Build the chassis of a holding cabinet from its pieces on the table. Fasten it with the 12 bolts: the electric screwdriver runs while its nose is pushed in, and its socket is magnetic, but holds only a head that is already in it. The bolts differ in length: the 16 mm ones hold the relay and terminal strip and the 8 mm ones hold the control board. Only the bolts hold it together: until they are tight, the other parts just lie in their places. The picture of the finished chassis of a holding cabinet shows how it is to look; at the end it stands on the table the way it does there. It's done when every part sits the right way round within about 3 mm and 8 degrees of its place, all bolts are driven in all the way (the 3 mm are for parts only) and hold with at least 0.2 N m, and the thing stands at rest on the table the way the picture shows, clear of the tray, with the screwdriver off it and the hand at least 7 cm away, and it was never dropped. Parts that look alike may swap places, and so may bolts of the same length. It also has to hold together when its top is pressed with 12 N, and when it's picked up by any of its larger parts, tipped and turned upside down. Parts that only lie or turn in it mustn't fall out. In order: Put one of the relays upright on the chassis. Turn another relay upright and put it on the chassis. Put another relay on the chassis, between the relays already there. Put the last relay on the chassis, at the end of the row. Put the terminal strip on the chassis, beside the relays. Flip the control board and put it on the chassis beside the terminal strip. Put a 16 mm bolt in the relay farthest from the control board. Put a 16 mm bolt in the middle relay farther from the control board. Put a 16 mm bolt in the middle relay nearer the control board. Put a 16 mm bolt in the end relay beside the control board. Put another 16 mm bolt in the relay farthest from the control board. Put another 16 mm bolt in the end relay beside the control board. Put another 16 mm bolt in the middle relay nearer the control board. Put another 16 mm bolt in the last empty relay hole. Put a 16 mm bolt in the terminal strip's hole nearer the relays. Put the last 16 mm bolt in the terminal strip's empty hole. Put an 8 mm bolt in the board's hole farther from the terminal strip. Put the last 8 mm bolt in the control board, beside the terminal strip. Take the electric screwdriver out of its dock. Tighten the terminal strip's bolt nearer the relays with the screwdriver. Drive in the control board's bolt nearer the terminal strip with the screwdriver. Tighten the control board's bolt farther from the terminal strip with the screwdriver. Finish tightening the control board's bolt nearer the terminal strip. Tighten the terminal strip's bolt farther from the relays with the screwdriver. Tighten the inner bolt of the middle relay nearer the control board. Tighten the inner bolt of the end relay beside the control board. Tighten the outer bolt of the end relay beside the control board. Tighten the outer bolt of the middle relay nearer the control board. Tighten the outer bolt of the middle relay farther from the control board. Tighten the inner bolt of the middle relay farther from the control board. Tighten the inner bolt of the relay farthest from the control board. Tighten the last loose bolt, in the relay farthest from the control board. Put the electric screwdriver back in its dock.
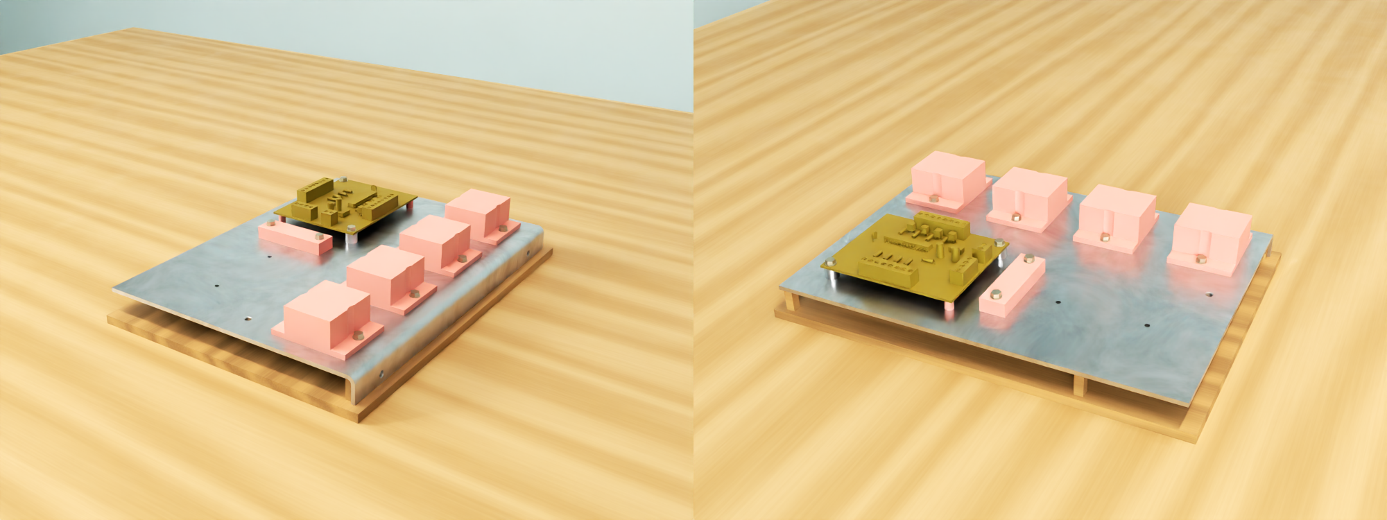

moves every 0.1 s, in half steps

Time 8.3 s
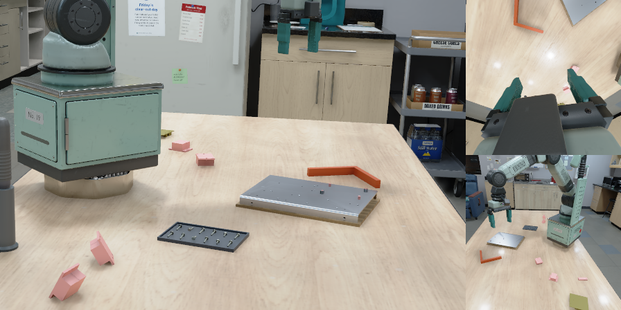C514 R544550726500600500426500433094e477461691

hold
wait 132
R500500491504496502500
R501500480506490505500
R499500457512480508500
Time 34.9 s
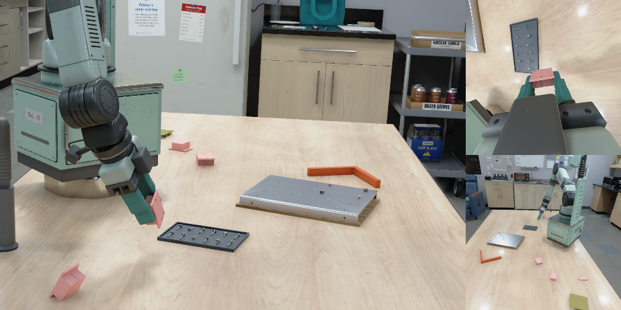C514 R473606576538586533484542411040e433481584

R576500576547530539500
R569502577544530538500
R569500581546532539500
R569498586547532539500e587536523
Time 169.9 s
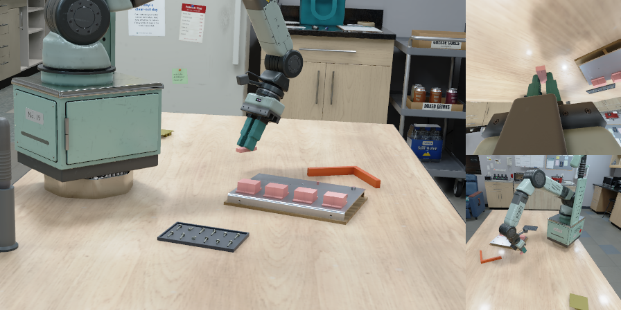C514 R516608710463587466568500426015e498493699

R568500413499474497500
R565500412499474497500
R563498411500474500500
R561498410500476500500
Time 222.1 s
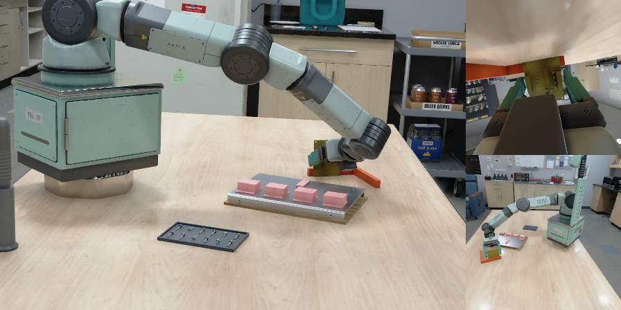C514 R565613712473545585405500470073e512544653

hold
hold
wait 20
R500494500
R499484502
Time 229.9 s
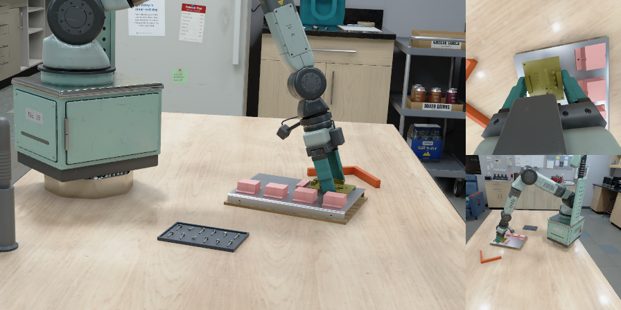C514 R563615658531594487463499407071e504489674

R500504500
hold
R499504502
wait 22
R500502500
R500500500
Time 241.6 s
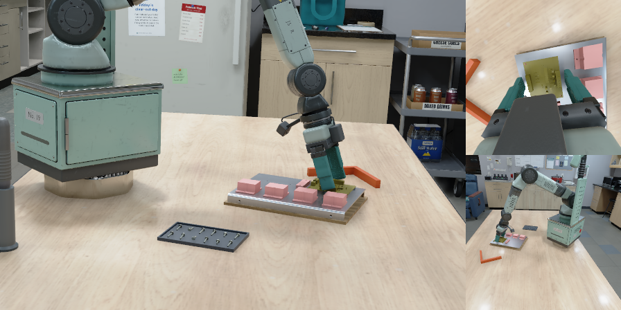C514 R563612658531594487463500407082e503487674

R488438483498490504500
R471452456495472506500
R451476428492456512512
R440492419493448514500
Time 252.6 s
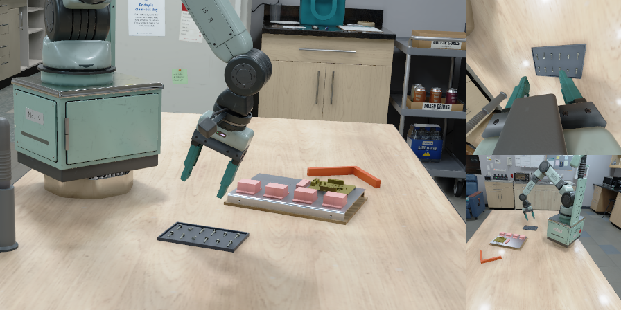C514 R493598592469592523591536479056e461480595

R490510488570518490460
R491518491564516474463
R491526491558516460500
R493534492552516450500
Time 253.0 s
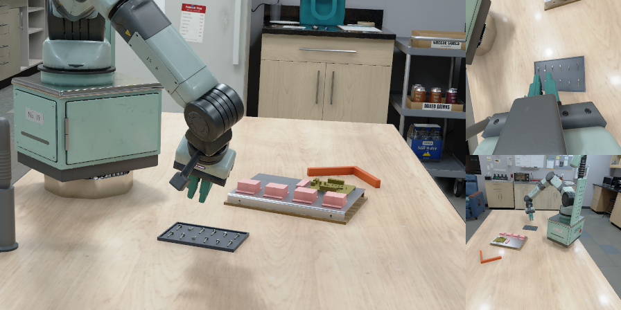C514 R491603590494575565596523483011e442501577

R495540493538514452500
R496548494524512461500
R498548495514508471500
R499538497504504487500
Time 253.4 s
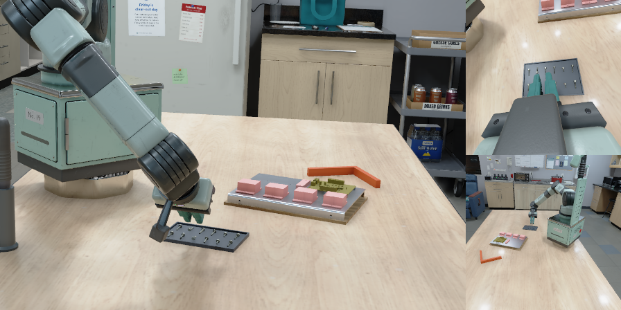C514 R490612589517562577598500478011e426521571

R500522500
R500512500500500500500
hold
R500500500
hold
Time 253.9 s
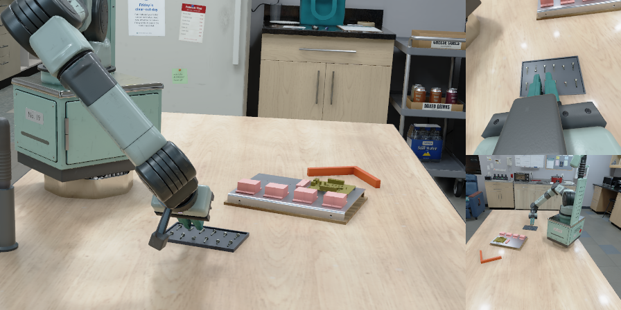C514 R490615589517562577597500478011e426524570

hold
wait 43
R500508500
R498518499
R500522500
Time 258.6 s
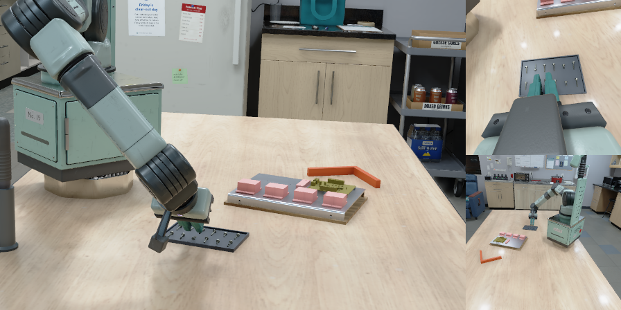C514 R490616589517562577597500478011e426525570

R500522500
R500516500
R500508500500502500489
hold
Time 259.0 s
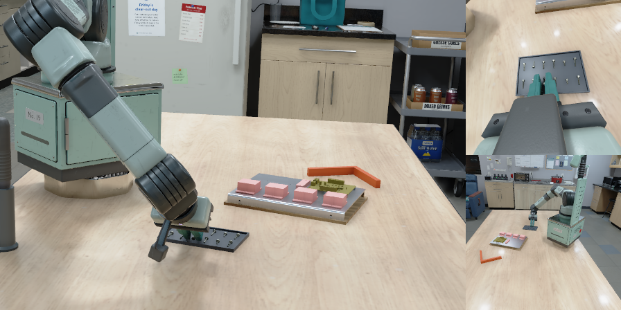C514 R490620589518562577597500478011e426528570

R500502500500500500500
hold
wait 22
R500500500
R500490500
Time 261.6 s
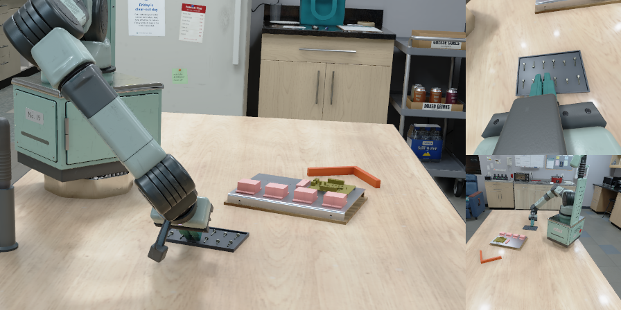C514 R490620589518562577597500477006e426528570

R503474504498498504500
R513456515496494516500
R522444531491488531500
R530448551481484546500
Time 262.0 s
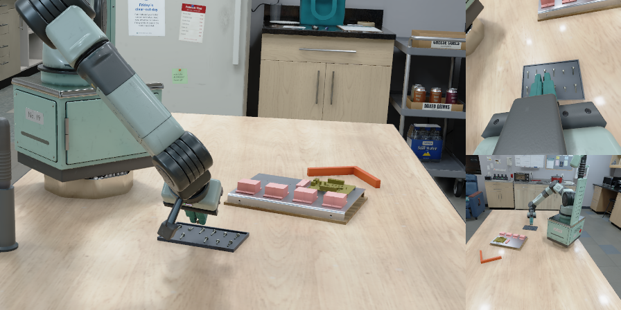C514 R493611592506566575598511482006e434517572

R537458568472480555500
R540474576463480555500
R542484581454482551500
R537492581448484541500
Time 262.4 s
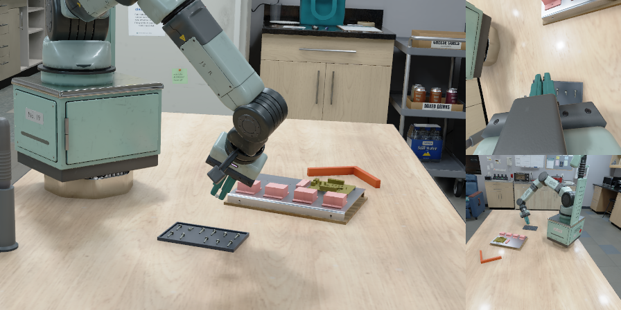C514 R501605608468578553588546486006e465500586

R536496585442484531500
R534498584440488521500
R534500589438488512500
R530500587440490499500
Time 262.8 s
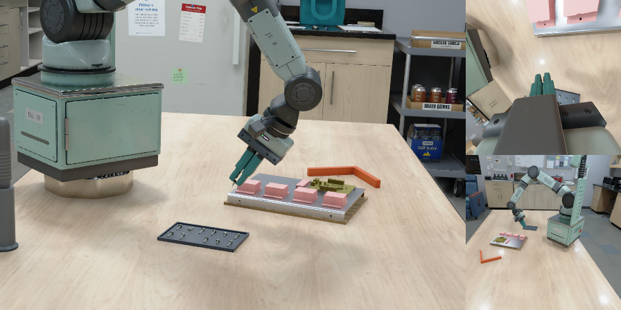C514 R509604627449585511581552472006e490489614

R529500589440490490500
R528500590443490480500
R526500591447490471500
R521502582459492466500
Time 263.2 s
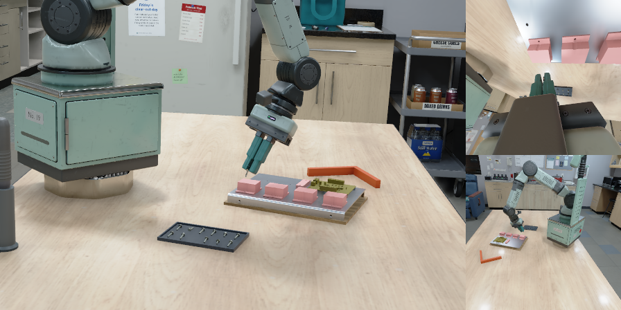C514 R516604646462587469589525461006e500482649

R516510575468492466500
R512524553480494477500
R506534528491496487500
R503532513
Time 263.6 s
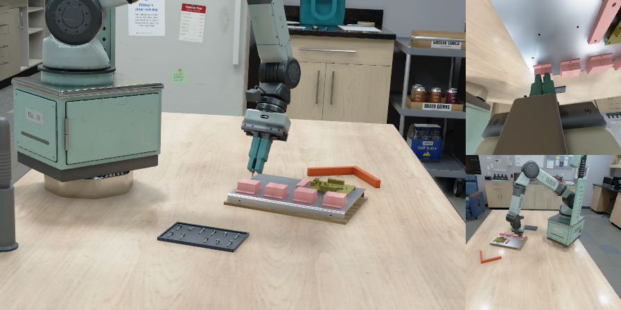C514 R519609658480586453593502463006e501483670

R499524506499500497500
R499516502
R500510500
hold
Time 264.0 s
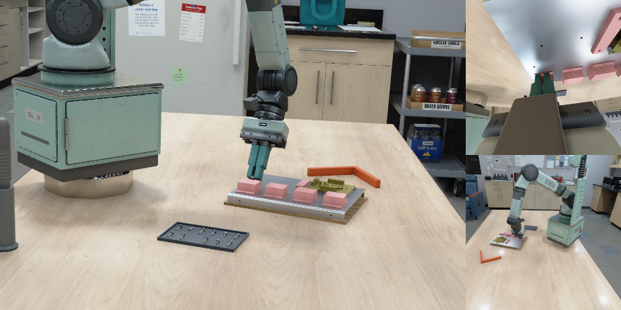C514 R519613659481586453593500463006e503486672

hold
R500500500
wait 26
R500502500500502500500
R500504500
R500504500
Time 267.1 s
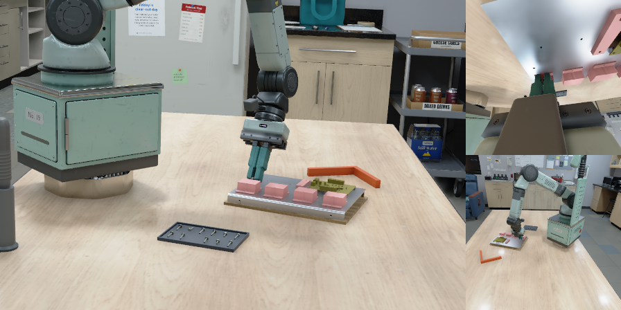C514 R519613659480586453592500462006e503487672

R500504500
R500506500
R500506500
R500504500
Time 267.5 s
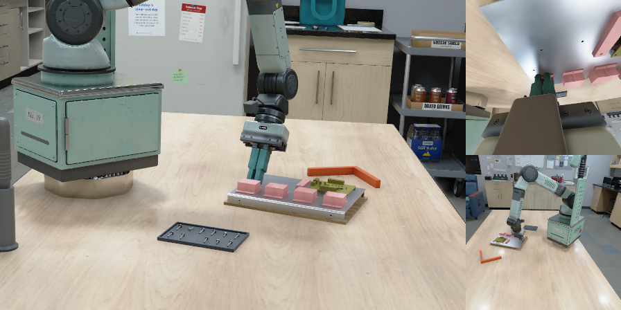C514 R519615659480586453592500462006e504488672

hold
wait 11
R500502500
hold
R500502500
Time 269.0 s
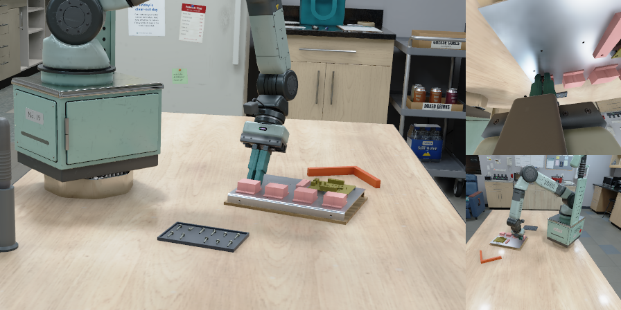C514 R519615659480586453592500462006e504488672

R500502500500500500515
R500502500500500500505
hold
hold
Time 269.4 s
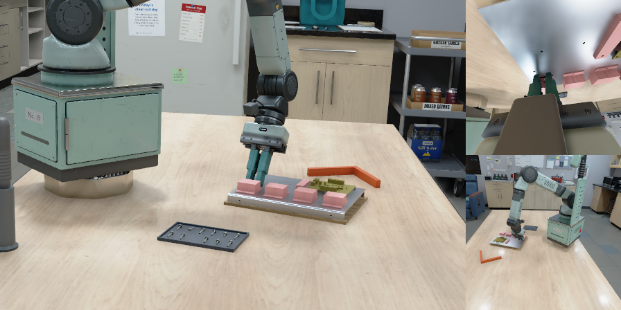C514 R519615659480586453592500462011e504489672

hold
hold
hold
hold
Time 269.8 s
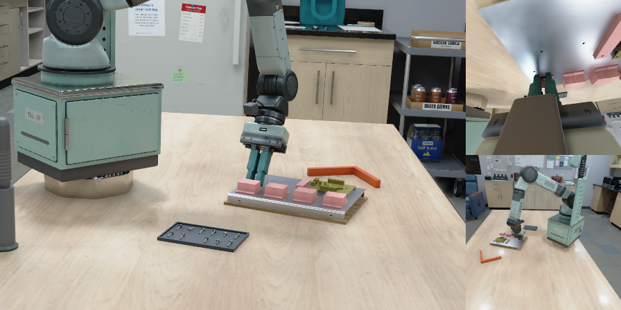C514 R519615659480586453592500462011e504489672

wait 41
R500498500
R500488500
R499476497503500499500
R495464484516496490500
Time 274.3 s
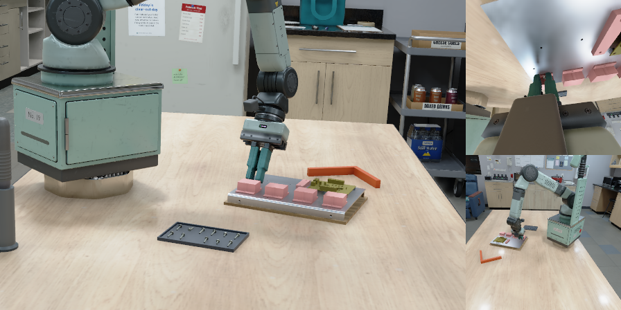C514 R519613659481587454592500462011e503486671

R491460464530492479500
R485468445542490470500
R481480439547490463500
R476490450544492471500
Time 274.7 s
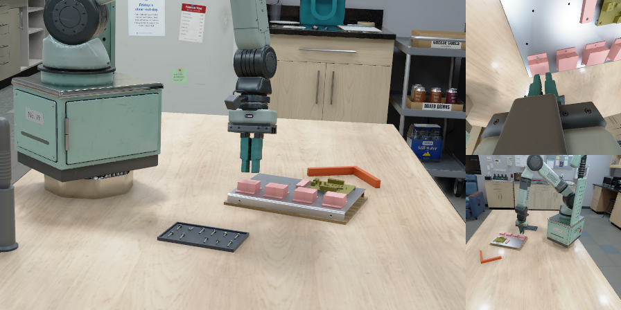C514 R516606648504598480594490467011e492470660

R478496464538494479500
R485496468531496478500
R485496459533494474500e511514465
R479498440542492470500
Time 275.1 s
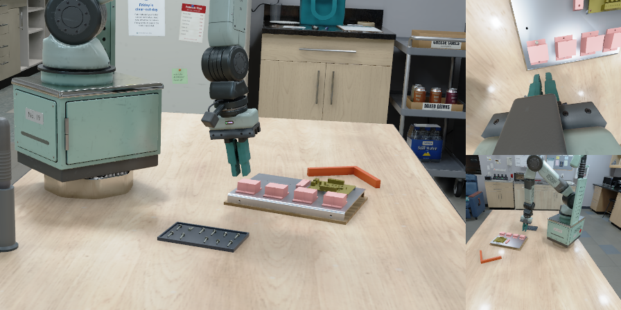C514 R511605639521597507593482468011e493470659

R471500425549492464500
R463500421550490467500
R456500418548490475500e477564336
R453502420546490485500
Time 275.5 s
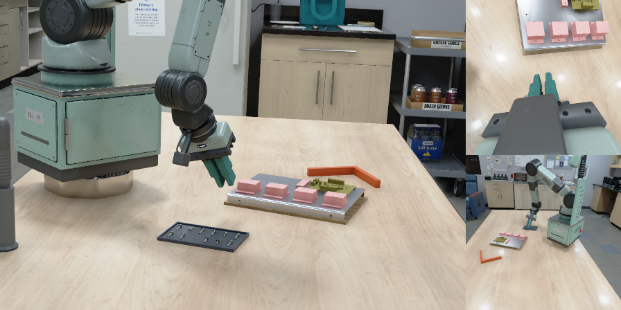C514 R503605623541581542590472466011e490481624

R449506419542490496500
R450516421542490510500e483582413
R453524429539492520500
R463530450531496522500
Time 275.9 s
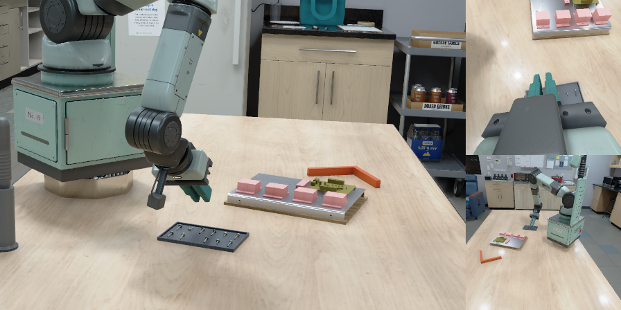C514 R492608605533566568593488466011e485498603

R474532467520498519500
R488530483510500512500
R498522495
R500512500
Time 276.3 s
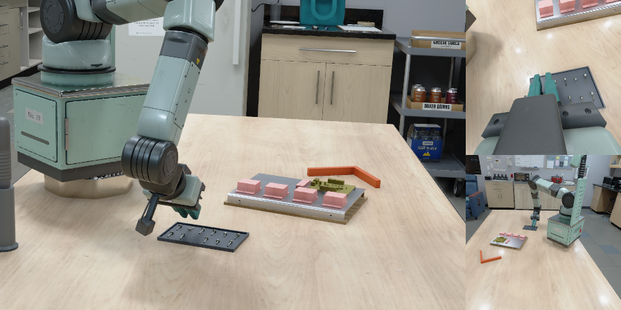C514 R488614601527561574594501465011e485509598

R502504501
hold
hold
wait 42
R499506497
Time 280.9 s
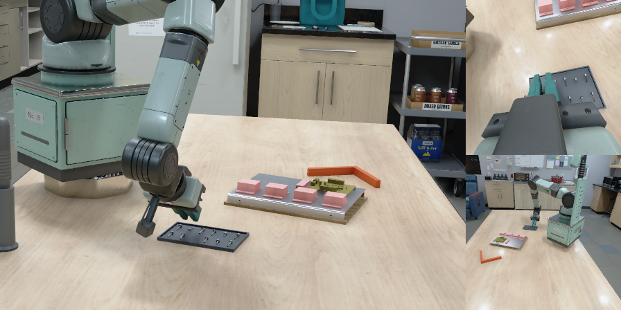C514 R488615601527562574594500465011e485509598

R497514496
R499520497
R501522498
R501518498
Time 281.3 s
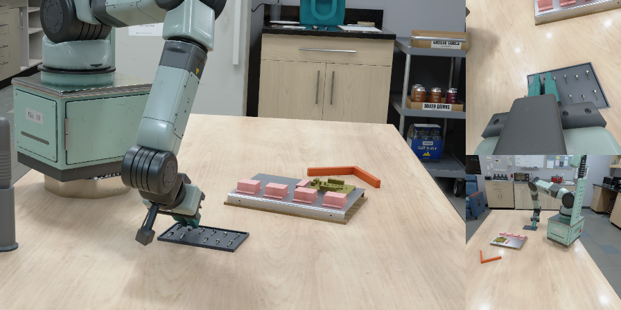C514 R488619600527562574594500465011e484512597

R498510499
R498504499500500500489
hold
R500502500
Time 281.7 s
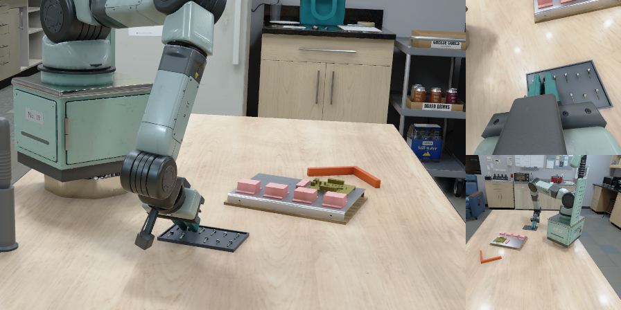C514 R488620600527561574594500465007e484514596

hold
hold
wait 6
Re481488484
hold
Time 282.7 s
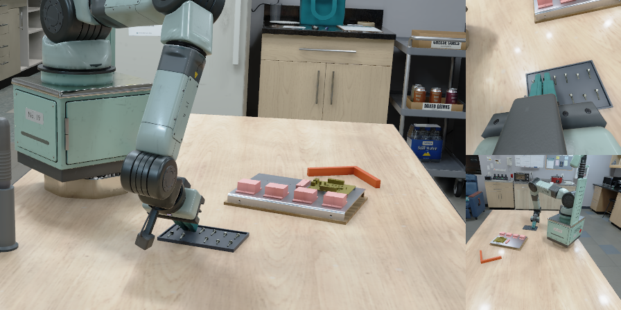C514 R488620600527561574594500465006e483512595

R500502500498500499500
hold
hold
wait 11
R500494500
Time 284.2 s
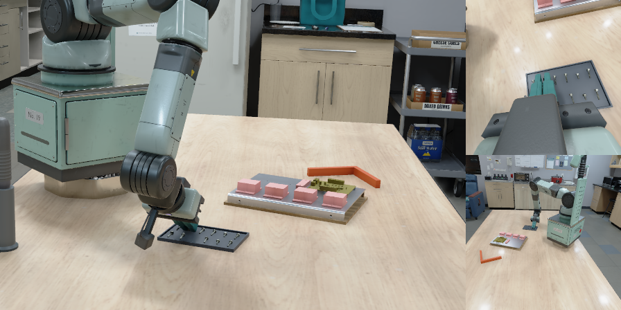C514 R488620600528562574594500465006e482512594

R501482503498500499500
R511462510490498493500
R524450519478496482500
R541450534463496475500
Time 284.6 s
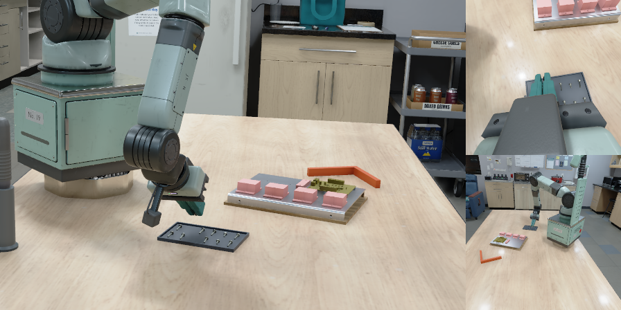C514 R492611603533568566594487468006e482501598

R556454548449498472500
R562466560442502478500e508394587
R562478564442506487500
R563488567444510496500
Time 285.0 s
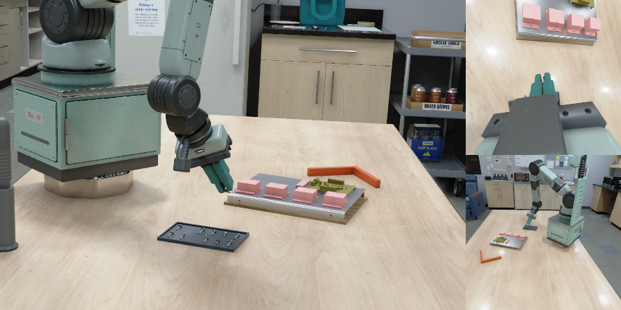C514 R506605616544584532590462477006e484479616

R559496565447512507500e541452641
R558500567449516517500
R558500567447518525500e530476681
R555498568451518531500
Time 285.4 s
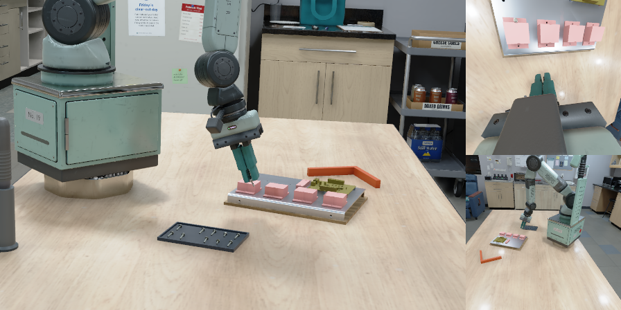C514 R518605631531595493593468481006e492470650

R551498568456520534500
R553498569460522536500
R553500569461524538500
R547506562466524537500
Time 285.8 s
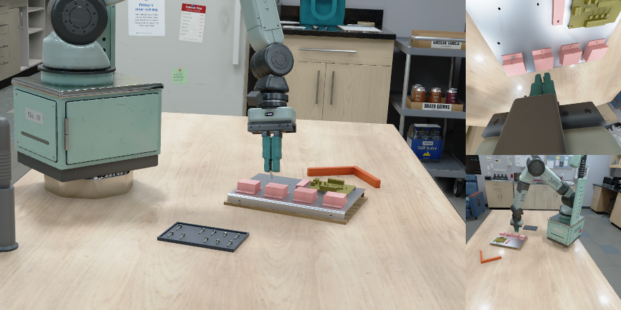C514 R529604646500593462595489472006e494476682

R539512556472522533500
R525522539483516525500
R511532519492508512500
R503532504
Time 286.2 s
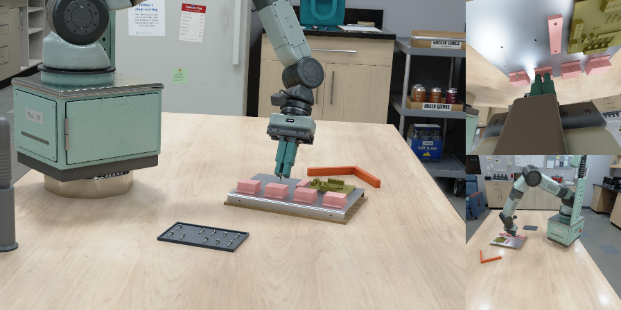C514 R533610653482587453593499463006e500489689

R500524500
R501516498500500500500
R501512498
R500506500
